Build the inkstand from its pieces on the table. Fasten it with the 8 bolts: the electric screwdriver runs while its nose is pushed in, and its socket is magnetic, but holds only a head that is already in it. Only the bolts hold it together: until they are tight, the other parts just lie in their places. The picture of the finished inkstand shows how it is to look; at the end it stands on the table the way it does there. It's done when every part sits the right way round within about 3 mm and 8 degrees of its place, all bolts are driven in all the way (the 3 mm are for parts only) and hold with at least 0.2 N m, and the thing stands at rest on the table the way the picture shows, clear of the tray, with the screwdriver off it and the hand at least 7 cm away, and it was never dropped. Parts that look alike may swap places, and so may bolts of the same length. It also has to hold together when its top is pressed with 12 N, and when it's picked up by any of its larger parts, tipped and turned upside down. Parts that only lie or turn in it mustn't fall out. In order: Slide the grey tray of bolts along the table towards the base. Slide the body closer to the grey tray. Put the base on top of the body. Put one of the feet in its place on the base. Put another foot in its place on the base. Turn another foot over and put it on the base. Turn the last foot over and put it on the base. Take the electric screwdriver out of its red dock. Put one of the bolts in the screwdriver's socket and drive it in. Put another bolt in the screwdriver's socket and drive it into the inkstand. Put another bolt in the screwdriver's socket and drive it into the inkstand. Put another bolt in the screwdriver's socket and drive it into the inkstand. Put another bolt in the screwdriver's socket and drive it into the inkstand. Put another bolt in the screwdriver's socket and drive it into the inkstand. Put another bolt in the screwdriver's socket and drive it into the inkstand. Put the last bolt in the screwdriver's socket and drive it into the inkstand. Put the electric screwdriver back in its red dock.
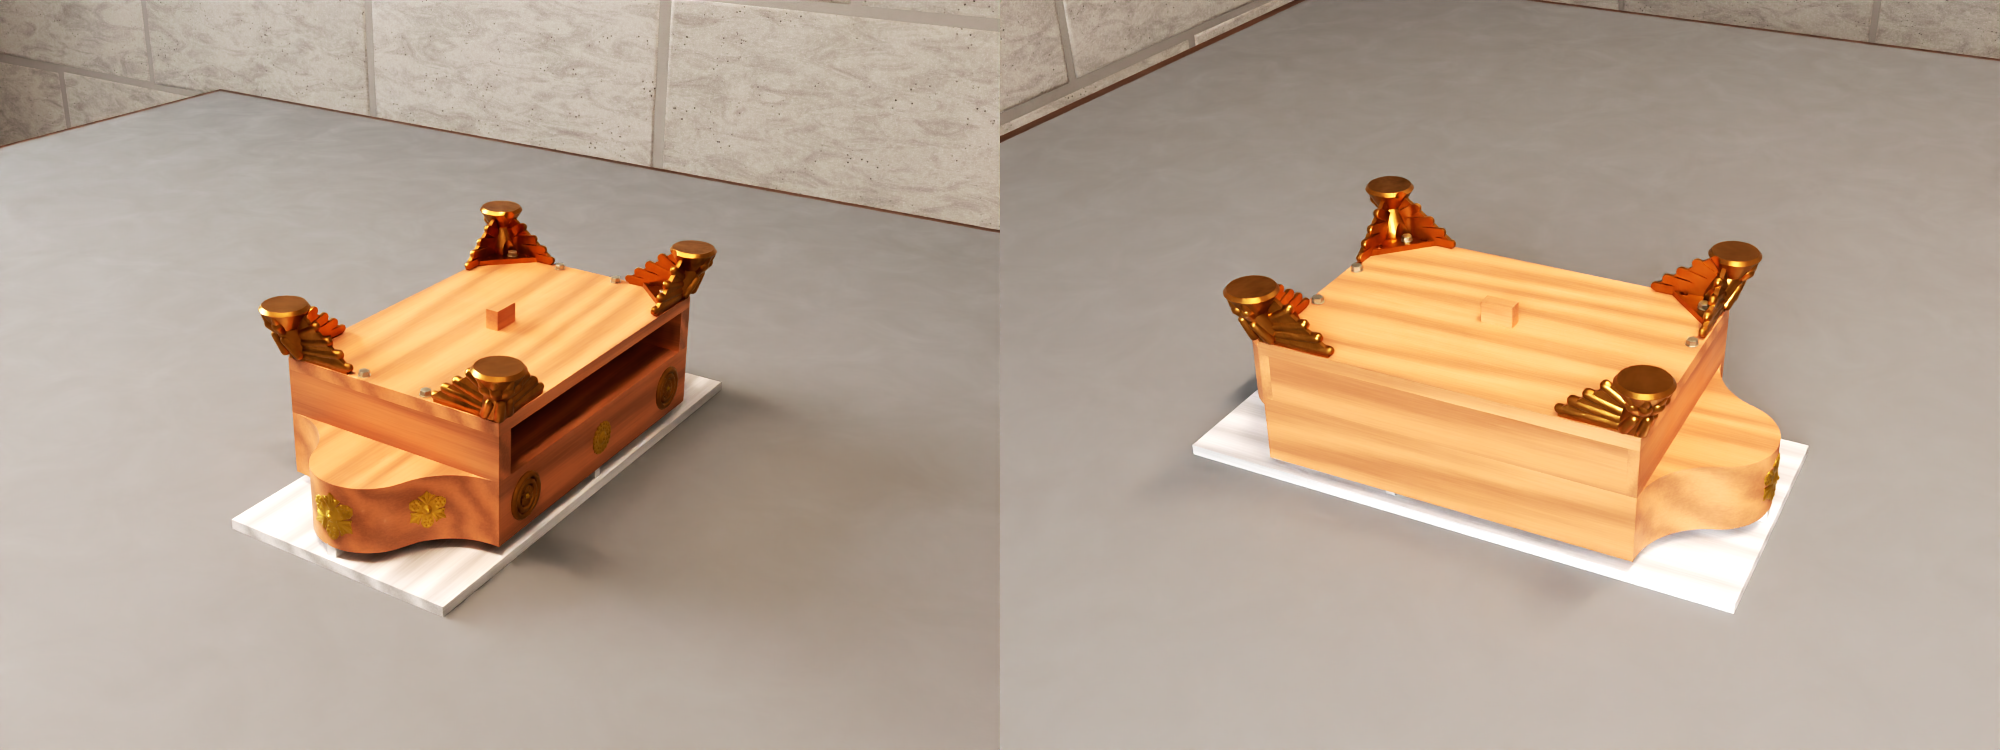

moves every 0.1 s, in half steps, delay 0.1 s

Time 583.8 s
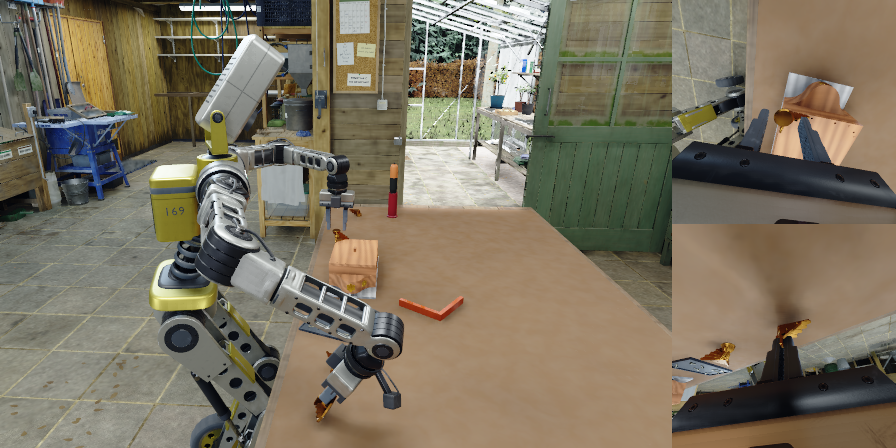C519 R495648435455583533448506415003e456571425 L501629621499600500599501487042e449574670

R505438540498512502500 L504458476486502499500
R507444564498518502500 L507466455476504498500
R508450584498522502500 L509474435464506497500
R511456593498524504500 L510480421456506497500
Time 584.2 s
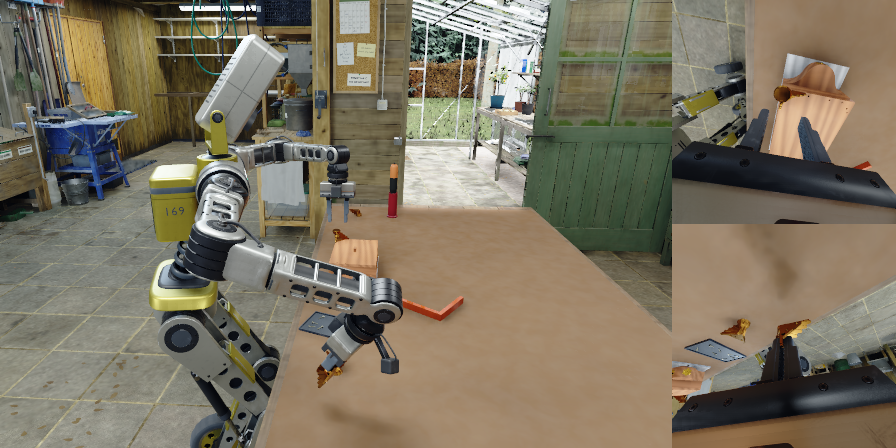C519 R496635445457583536440504420003e451568424 L502621614501599487599498485042e449572670

R511460599496526504500 L510482415454506495500e504516498
R514464601496528502500e504504500 L510480415454506495500
R511468599498528502500 L510476413452508496500
R511470599498528502500 L512476413451508494500
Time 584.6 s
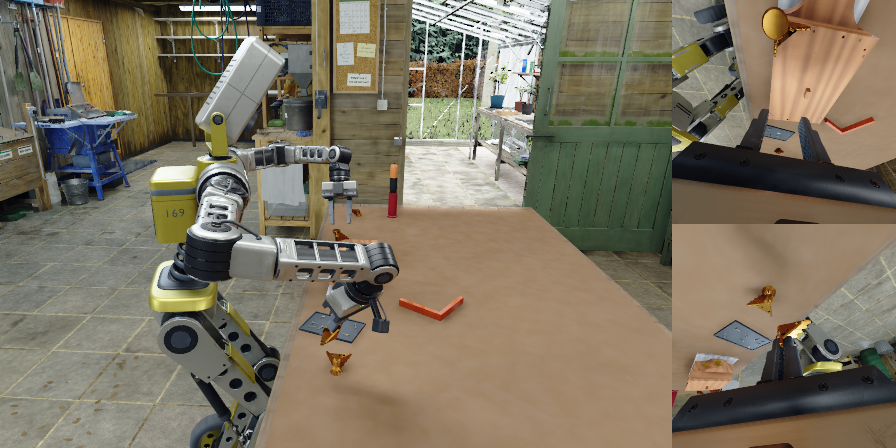C519 R499626469464583542424500435003e451568424 L505615593502587450598488482042e451576669

R512472601496528504500 L510480415452508496500
R514470601496528504500 L510476417452506496500
R514470601498528502500 L510476419452506496500
R513470599498528502500 L510474419454506495500
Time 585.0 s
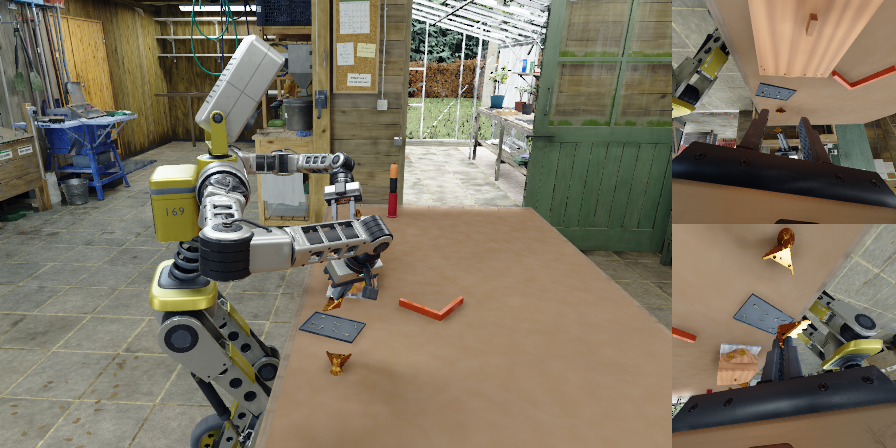C519 R501621489470584545414496450003e456569425 L507611577501567426596480483042e453583667

R513470599498528502500 L508476425456506495500
R514468601496528502500 L507478431460506495500
R514468601496528502500e566504529 L504486444470504496500
R513470599496528502500 L503496454480502498500
